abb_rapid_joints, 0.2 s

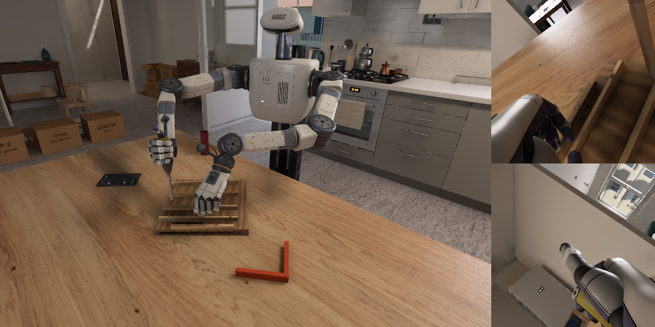R joints 84 31 -114 68 -89 -46 -89, 743 -72 257, 19 95 23, 94 -25 24, 0, tips 68 94 79, 22 47 87, 5 43 83, -11 41 80, -29 46 76. L joints 71 8 -73 57 40 -63 47, 731 12 43, 0 0 -100, -100 9 0, 3, tips 17 -34 107, 18 -60 108, 7 -43 74, -10 -40 66, -22 -39 59. Torso joints 609. Base. Camera 1347 425 564, -82 -38 -43, -43 90 1
T_ROB_R: MoveAbsJ [84.4,31.0,-113.6,68.0,-89.2,-45.9,-88.5], vmax, fine, tool0;
T_ROB_R: g_MoveTo 0.0;
T_ROB_R: Set_thumb [67.9,93.7,79.4];
T_ROB_R: Set_index [21.6,47.0,86.6];
T_ROB_R: Set_middle [4.9,43.2,82.9];
T_ROB_R: Set_ring [-11.1,40.8,79.7];
T_ROB_R: Set_little [-28.7,45.8,75.9];
T_ROB_L: MoveAbsJ [70.7,8.1,-73.4,57.2,40.4,-63.5,47.4], vmax, fine, tool0;
T_ROB_L: g_MoveTo 3.0;
T_ROB_L: Set_thumb [17.1,-33.8,107.0];
T_ROB_L: Set_index [18.0,-60.4,108.1];
T_ROB_L: Set_middle [6.5,-43.2,73.9];
T_ROB_L: Set_ring [-9.9,-40.3,66.1];
T_ROB_L: Set_little [-21.6,-38.9,59.2];
Set_torso [609.3];
Set_base [0.0,0.0,0.0];

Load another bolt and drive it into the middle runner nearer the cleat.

T_ROB_R: MoveAbsJ [84.4,31.0,-113.6,68.1,-89.3,-45.7,-88.7], vmax, fine, tool0;
T_ROB_R: Set_thumb [65.2,94.7,80.8];
T_ROB_R: Set_index [21.6,46.0,82.4];
T_ROB_R: Set_middle [4.9,42.7,77.4];
T_ROB_R: Set_ring [-11.2,41.5,74.3];
T_ROB_R: Set_little [-28.8,45.2,74.0];
T_ROB_L: MoveAbsJ [70.7,8.1,-73.4,57.1,40.4,-63.5,47.4], vmax, fine, tool0;
T_ROB_L: g_MoveTo 3.4;
T_ROB_L: Set_thumb [17.0,-33.7,107.0];
T_ROB_L: Set_index [17.8,-60.7,108.0];
T_ROB_L: Set_middle [6.5,-43.5,73.5];
T_ROB_L: Set_ring [-9.9,-40.4,66.2];
T_ROB_L: Set_little [-21.6,-38.9,58.9];
